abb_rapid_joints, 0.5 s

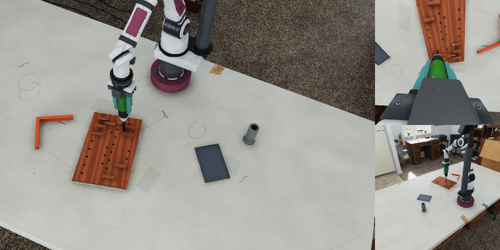R joints 6 16 109 -18 64 -23, 358 -36 190, 0 0 -100, 1 -100 0, 34. Camera 1062 356 1255, -56 -13 -82, -37 92 11
MoveAbsJ [5.7,16.3,108.8,-17.5,64.2,-23.4], vmax, fine, tool0;
g_MoveTo 34.0;

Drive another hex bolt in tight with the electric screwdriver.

MoveAbsJ [5.9,16.6,110.8,-16.7,61.6,-22.7], vmax, fine, tool0;
g_MoveTo 0.5;
